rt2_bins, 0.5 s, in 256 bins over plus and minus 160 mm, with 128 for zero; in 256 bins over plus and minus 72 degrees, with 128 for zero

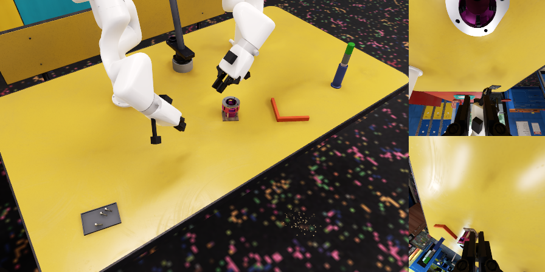R 445 -291 885, 13 58 -81, -82 -40 -42, 4. L 406 -85 947, -1 -70 -72, 100 0 -1, 19. Camera 1148 -682 1674, -56 40 -73, 57 82 1

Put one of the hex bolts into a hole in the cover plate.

0 107 211 138 138 162 104 255 128 128 128 128 128 128 201
